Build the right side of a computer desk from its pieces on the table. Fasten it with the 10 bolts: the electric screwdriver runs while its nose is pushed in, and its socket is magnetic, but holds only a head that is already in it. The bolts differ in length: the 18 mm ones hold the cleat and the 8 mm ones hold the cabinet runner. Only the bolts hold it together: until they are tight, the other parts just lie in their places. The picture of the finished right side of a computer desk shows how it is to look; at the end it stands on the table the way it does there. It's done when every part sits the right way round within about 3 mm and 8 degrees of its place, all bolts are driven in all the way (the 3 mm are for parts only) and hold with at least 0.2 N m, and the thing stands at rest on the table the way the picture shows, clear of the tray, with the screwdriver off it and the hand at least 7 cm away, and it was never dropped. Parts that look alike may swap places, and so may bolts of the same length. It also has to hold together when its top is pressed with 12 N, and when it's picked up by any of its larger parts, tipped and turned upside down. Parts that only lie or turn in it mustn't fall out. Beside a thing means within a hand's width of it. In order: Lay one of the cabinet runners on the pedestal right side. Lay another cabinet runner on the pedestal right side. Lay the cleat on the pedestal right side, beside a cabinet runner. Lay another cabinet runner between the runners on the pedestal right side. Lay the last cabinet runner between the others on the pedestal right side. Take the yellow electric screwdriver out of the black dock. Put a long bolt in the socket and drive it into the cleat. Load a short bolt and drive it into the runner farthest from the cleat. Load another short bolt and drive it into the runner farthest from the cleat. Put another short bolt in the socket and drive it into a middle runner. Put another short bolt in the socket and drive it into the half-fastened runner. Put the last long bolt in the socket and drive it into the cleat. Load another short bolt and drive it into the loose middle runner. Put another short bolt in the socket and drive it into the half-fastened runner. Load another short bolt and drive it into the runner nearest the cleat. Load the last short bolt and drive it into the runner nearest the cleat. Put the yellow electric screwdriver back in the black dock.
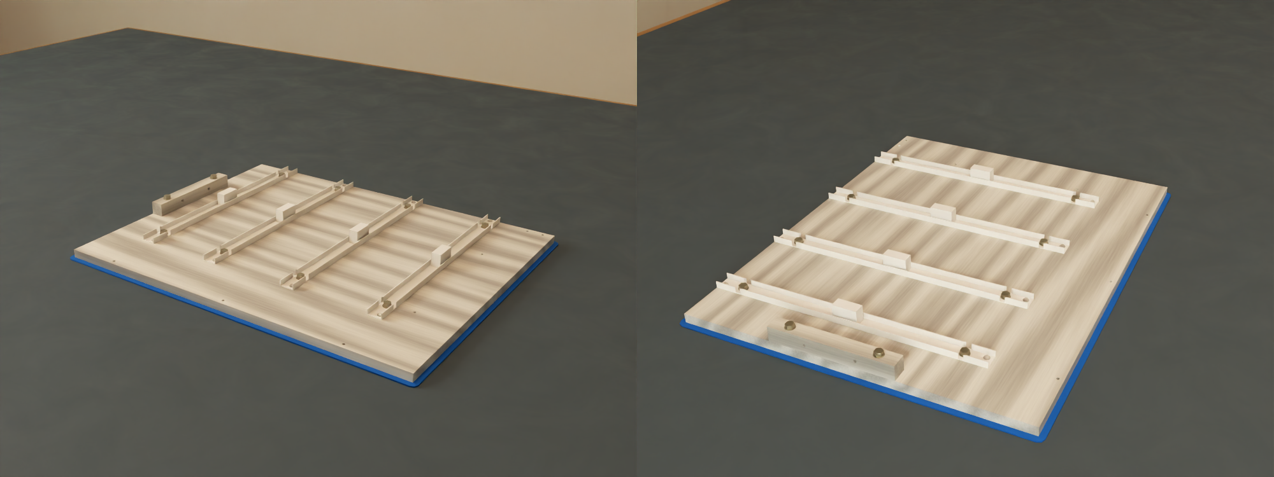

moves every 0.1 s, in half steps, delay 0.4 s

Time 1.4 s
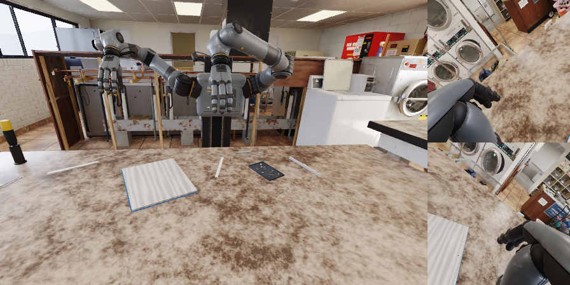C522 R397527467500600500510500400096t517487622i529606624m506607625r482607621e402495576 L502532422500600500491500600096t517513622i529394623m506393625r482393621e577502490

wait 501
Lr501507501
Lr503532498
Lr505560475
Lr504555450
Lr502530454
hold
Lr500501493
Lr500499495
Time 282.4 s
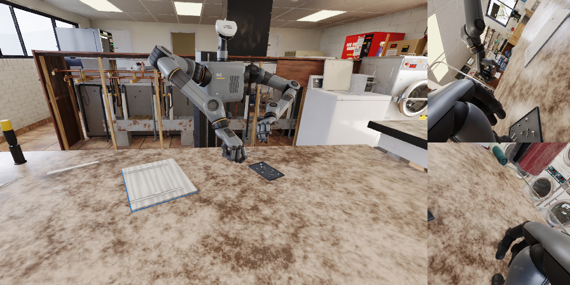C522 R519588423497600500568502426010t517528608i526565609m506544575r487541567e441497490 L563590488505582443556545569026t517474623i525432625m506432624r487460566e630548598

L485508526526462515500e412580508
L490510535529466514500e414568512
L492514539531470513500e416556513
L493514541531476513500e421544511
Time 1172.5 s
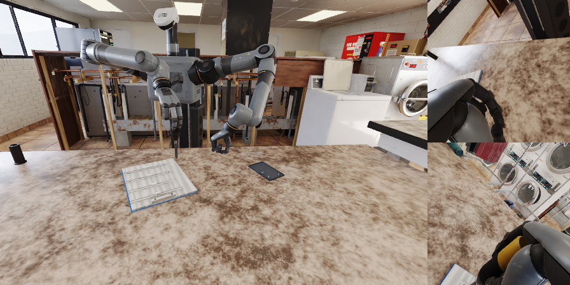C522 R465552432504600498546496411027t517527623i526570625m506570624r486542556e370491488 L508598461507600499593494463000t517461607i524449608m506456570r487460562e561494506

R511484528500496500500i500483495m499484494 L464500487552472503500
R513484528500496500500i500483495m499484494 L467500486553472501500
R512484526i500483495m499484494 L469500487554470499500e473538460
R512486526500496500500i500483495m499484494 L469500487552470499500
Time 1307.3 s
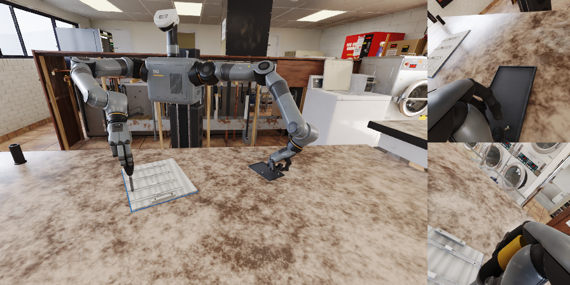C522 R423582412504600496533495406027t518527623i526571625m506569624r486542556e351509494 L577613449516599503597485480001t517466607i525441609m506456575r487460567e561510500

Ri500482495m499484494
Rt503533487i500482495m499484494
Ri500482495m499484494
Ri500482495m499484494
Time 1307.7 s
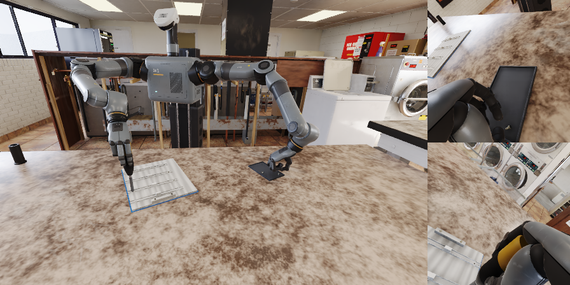C522 R423582412504600497533496406027t518527623i526571625m506569624r486542556e350511494 L577612448516599504597486480001t517466607i525441609m506456575r487460567e561509499

Ri500483495m499484494
Ri500483495m499484494
Ri500483495m499484494
Ri500483495m499484494
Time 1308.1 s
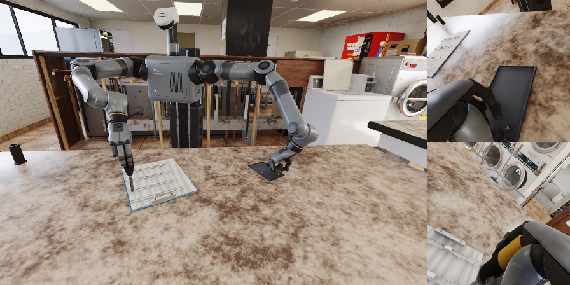C522 R423582412504600496533495406027t518527623i526571625m506569624r486542556e350512494 L577613449516599504597485480001t517466607i525441609m506456575r487460567e560509499

Ri500483495m499484494
Ri500483495m499484494
R499512502i500483495m499484494
Ri500483495m499484494
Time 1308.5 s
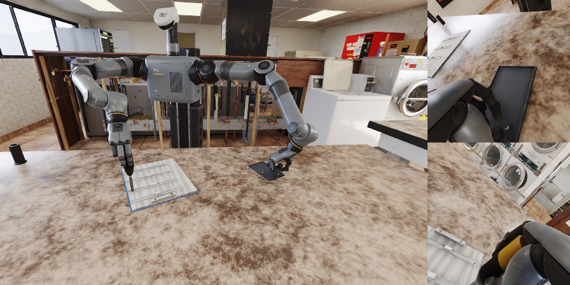C522 R423582412504600496533495406027t518527623i526571624m506570624r486542556e350512494 L577613449516599503597485480001t517466607i525441609m506456575r487460567e560509499

Ri500483495m499484494
Ri500483495m499484494
Ri500483495m499484494
Ri500483495m499484494
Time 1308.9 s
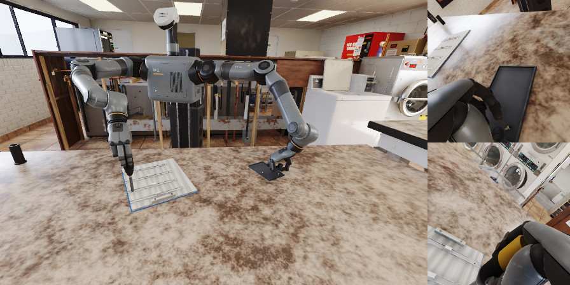C522 R423582412504600496533495406027t518527623i526571624m506570624r486542556e350512494 L577612449516599503597485480001t517466607i525441609m506456575r487460567e560509499

Ri500483495m499484494
Rt503533487i500483495m499484494
Ri500483495m499484494
Ri500483495m499484494
Ri500483496m499484494
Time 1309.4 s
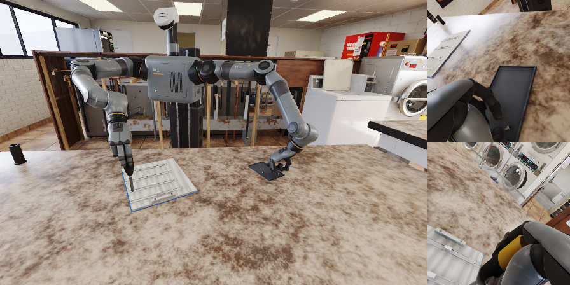C522 R423582412504600496533495406027t518527623i526571624m506570624r486542556e350512494 L577612449516599503597485480001t517466607i525441609m506456575r487460567e560509499

Ri500483496m499484494
Ri500483496m499484494
Ri500483495m499484494
Ri500483495m499484494
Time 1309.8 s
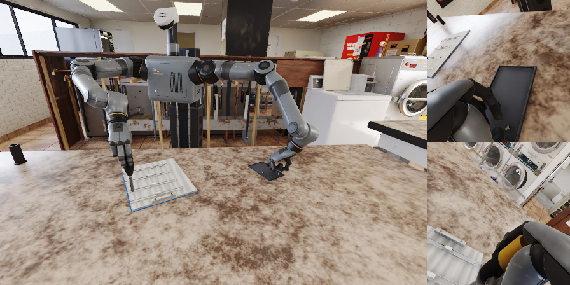C522 R423582412504600496533495406027t517527623i526571624m506570624r486542556e350512494 L577612449516599503597485480001t517466607i525441609m506456575r487460567e560509499

Ri500483495m499484494
Ri500483495m499484494
Ri500483495m499484494
Ri500483495m499484494
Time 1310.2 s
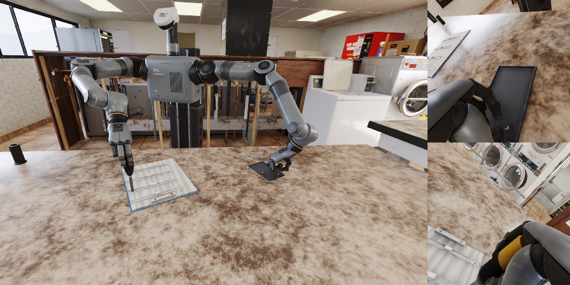C522 R423582412504600496533495406027t517527623i526571624m506570624r486542556e350512494 L577612449516599503597485480001t517466607i525441609m506456575r487460567e560509499

Ri500483495m499484494
Ri500483495m499484494
Ri500483495m499484494
Ri500483496m499484494
R497508501i500483496m499484494 L500504500500498500500t500502501i500498500
R496498503i500483495m499484494 L500508504500496500500
R496488505i500483495m499484494 L501514507500494500500t500502500
R498476504i500483495m499484494 L501516507501494498500
R500466500i500483495m499484493 L499514506501494498500
R500466500i500483495m499484493 L498510504
R499480502i500483495m499484493 L500506500
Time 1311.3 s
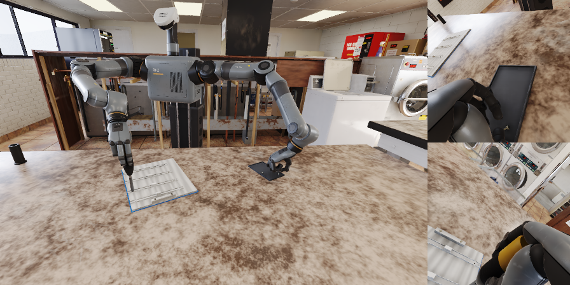C522 R423581413504600497533496406027t517527623i526571624m506570624r486542556e349511495 L577614449515599504597485481004t517468608i525439609m506456575r487460567e561510499

R499490502i500483496m499484494
Rt505534486i500483495m499484494
Ri500483495m499484494
Ri500483495m499484494 L499500502
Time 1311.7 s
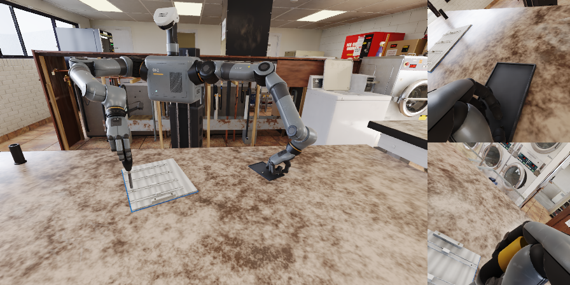C522 R423576413503600497532496406027t517527623i526570624m506570624r486542556e349509495 L577617450516599505598485485005t517468607i525439609m506456575r487460567e560511499

Ri500483495m499484493
Ri500483495m499484493
Ri500483495m499484493 L502502501
Ri500483495m499484494 L502504501
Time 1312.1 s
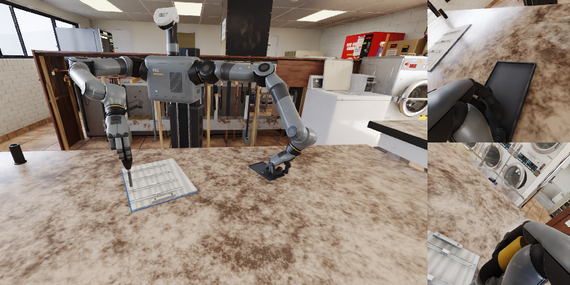C522 R423575413504600497533496406027t517527623i526570625m506570624r486542556e349509495 L577617450516599505598485485005t517468607i525439609m506456575r487460567e560511499

Ri500483495m499484494
Ri500483495m499484494 L500498500
Ri500483495m499484493
Ri500483495m499484493
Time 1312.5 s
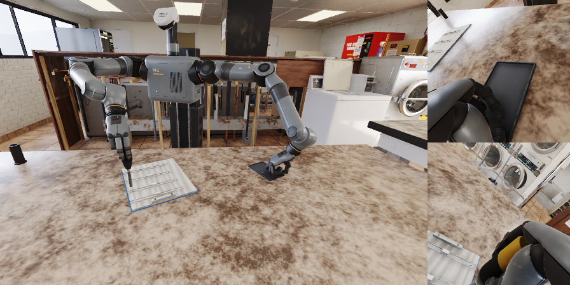C522 R423575413504600497533496406027t517527623i526570624m506570624r486542556e349509495 L577617450516599505598485485004t517468607i525439609m506456575r487460567e560511499

Ri500483495m499484493 L499500502
Ri500483495m499484494
Ri500483495m499484494
Ri500483495m499484494
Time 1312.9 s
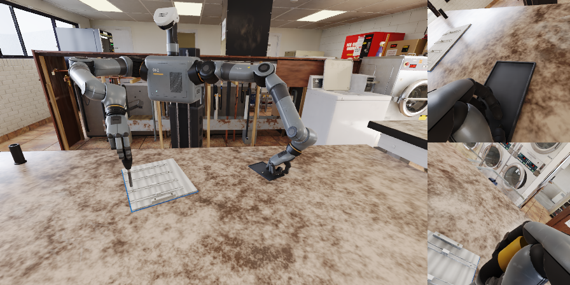C522 R423575413504600497533496406027t517527623i526570624m506570624r486542556e349509495 L577617450516599505598485485004t517468607i525439609m506456575r487460567e560511499

Ri500483495m499484493
Ri500483495m499484493 L501500503
Ri500483495m499484493 L501502503
Ri500483495m499484494 L501504503
Ri500483495m499484494 L500500500
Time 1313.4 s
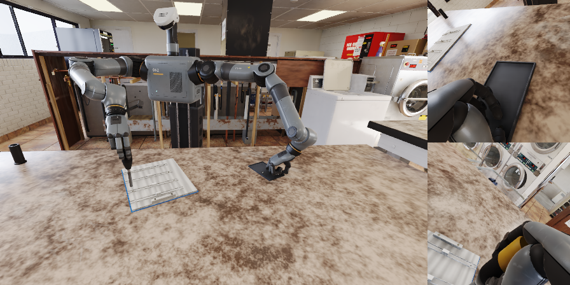C522 R423575413504600497533496406027t517527623i526570624m506570624r486542556e349509495 L577617450516599505598485485004t517468607i525439609m506456575r487460567e560511499

Ri500483495m499484494
Ri500483495m499484493
Ri500483495m499484493
Ri500483495m499484493
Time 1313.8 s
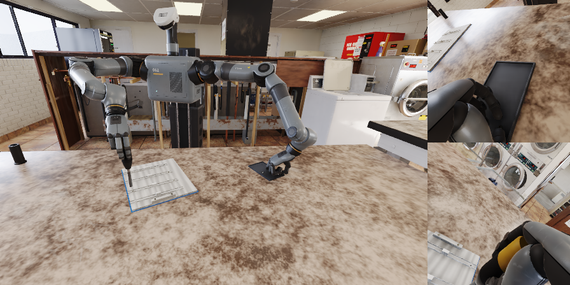C522 R422575413504600497533496406027t517527623i526570624m506570624r486542556e349509495 L577617450516599505598485485004t517468607i525439609m506456575r487460567e560511499

Ri500483495m499484494
Ri500483495m499484494 L501500503
Ri500483495m499484494
Ri500483495m499484493
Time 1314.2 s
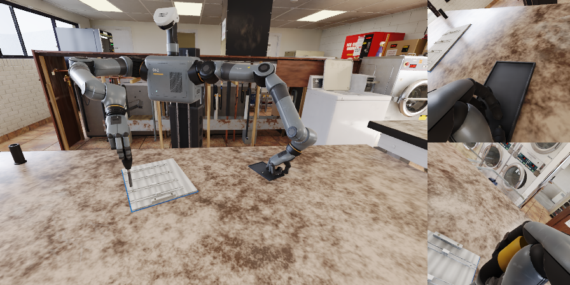C522 R423575413504600497533496406027t517527623i526570624m506570624r486542556e349509495 L577617450516599505598485485004t517468607i525439609m506456575r487460567e560511499

Ri500483495m499484493 Li500499500
Ri500483495m499484493
Ri500483495m499484494
Ri500483495m499484494
Ri500483495m499484494
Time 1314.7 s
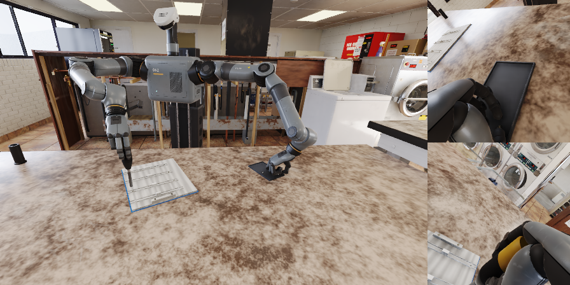C522 R423575413504600497533496406027t517527623i526570624m506570624r486542556e349509495 L577617450516599505598485485004t517468607i525439609m506456575r487460567e560511499

Ri500483495m499484493
Ri500483495m499484493 Li500500501
Ri500483495m499484494
Ri500483495m499484494
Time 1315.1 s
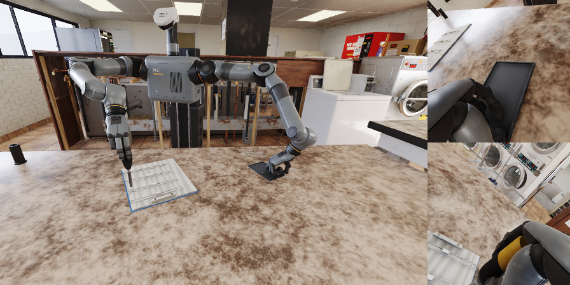C522 R423575413504600497533496406027t517527623i526570624m506570624r486542556e349509495 L577617450516599505598485485005t517469607i525439609m506456575r487460567e560511499

Ri500483495m499484494 L500500500
Ri500483495m499484493
Ri500483495m499484493
Ri500483495m499484494
Ri500483495m499484494
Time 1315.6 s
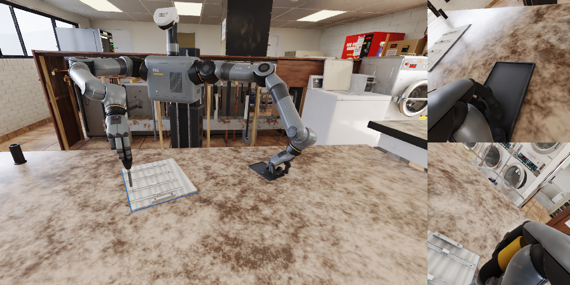C522 R423575413504600497533496406027t517527623i526570624m506570624r486542556e349509495 L577617450516599505598485485005t517469607i525439609m506456575r487460567e560511499

Ri500483495m499484494
Ri500483495m499484493 Li500499500
Ri500483495m499484493
Ri500483495m499484494
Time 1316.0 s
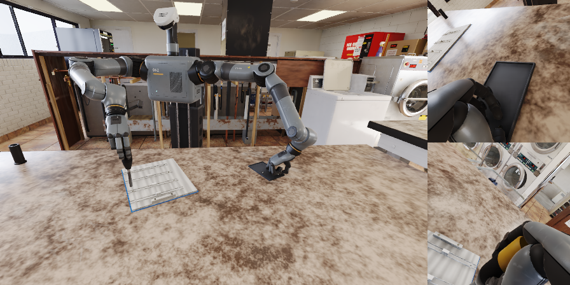C522 R423575413504600497533496406027t517527623i526570624m506570624r486542556e349509495 L577617450516599505598485485005t517469607i525439609m506456575r487460567e560511499

Ri500483495m499484494
Ri500483495m499484494
Ri500483495m499484493
Ri500483495m499484493
Ri500483495m499484494
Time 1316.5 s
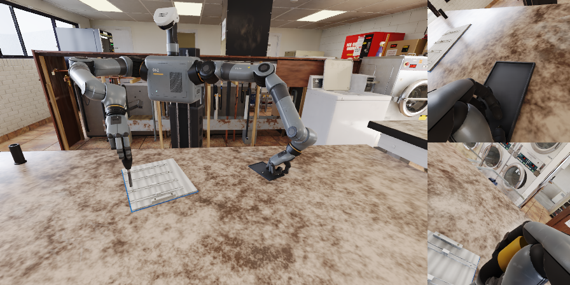C522 R423575413504600497533496406027t517527623i526570624m506570624r486542556e349509495 L577617450516599505598485485005t517469607i525439609m506456575r487460567e560511499

Ri500483495m499484494
Ri500483495m499484494
Ri500483495m499484493
Ri500483495m499484493
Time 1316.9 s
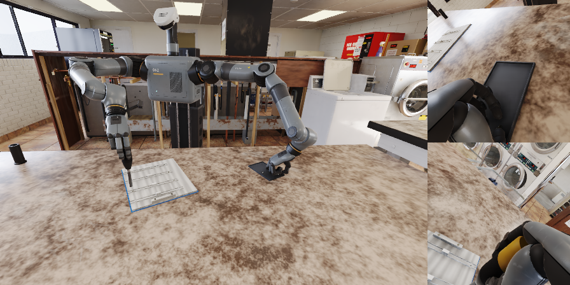C522 R423575413504600497533496406027t517527623i526570624m506570624r486542556e349509495 L577617450516599505598485485005t517469607i525439609m506456575r487460567e560511499

Ri500483495m499484494
Ri500483495m499484494
Rt505534486i500483495m499484494
Ri500483495m499484494
Ri500483495m499484493
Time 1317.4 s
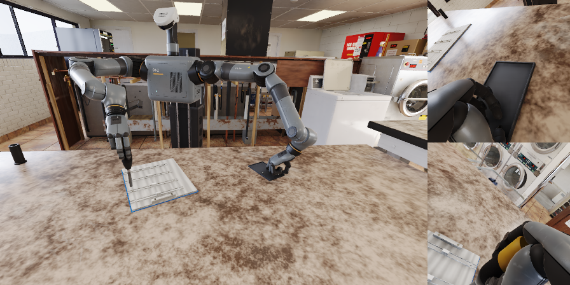C522 R423575413504600497533496406027t517527623i526570624m506570624r486542556e349509495 L577617450516599505598485485005t517469607i525439609m506456575r487460567e560511499

Ri500483495m499484494 Li500500501
Ri500483495m499484494
Ri500483495m499484494
Ri500483495m499484494 Li500500499
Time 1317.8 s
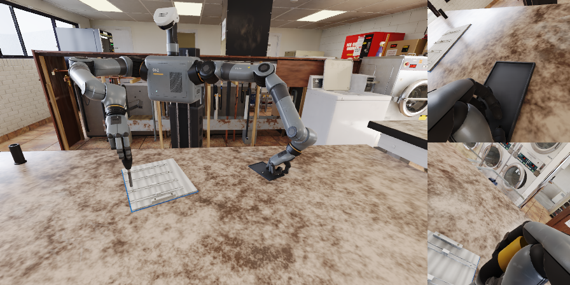C522 R423575413504600497533496406027t517527623i526570624m506570624r486542556e349509495 L577617450516599505598485485005t517469607i525439609m506456575r487460567e560511499

Ri500483495m499484494
Ri500483495m499484494
Ri500483495m499484494
Ri500483495m499484494
Ri500483495m499484493
Ri500483495m499484493
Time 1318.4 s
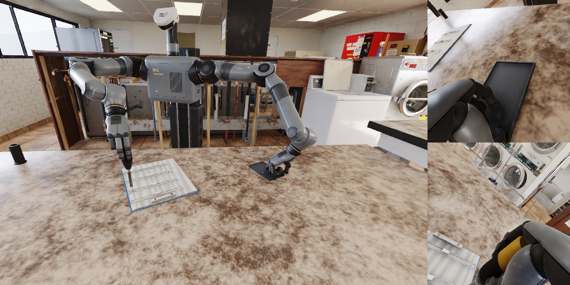C522 R423575413504600497533496406027t517527623i526571624m506570624r486542556e349509495 L577617450516599505598485485005t517469607i525439608m506456575r487460567e560511499

Ri500483495m499484494
Ri500483495m499484494
Ri500483495m499484494 Lt500496500i500504500
Ri500483495m499484494 L499500502t500495500
Ri500483495m499484494 Li500504500
Ri500483495m499484494 L501502503t500497500i500504500
